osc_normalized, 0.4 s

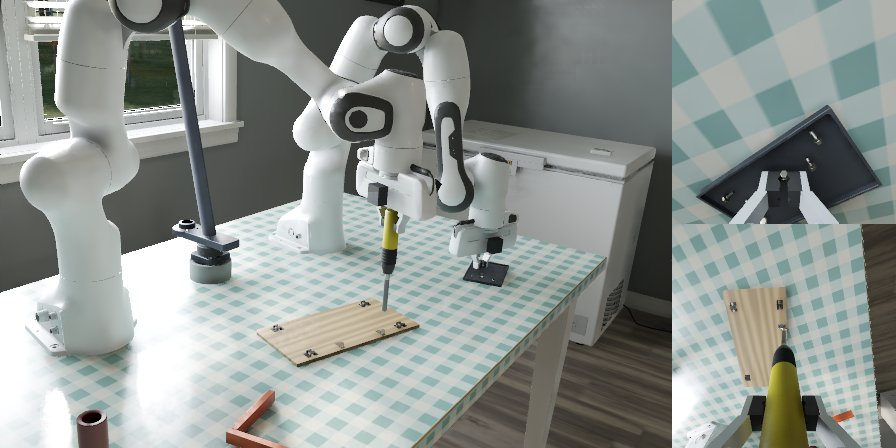R 482 16 246, 0 1 -100, 94 -34 -1, 29. L 476 499 22, 0 0 -100, 40 92 0, 6. Camera 1085 -1031 635, -55 78 -31, 81 59 5

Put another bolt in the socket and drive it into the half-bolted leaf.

[0.000, 0.000, 0.000, 0.000, 0.000, 0.000, 1.00, -0.003, 0.000, -0.024, 0.000, 0.000, 0.000, 0.91]
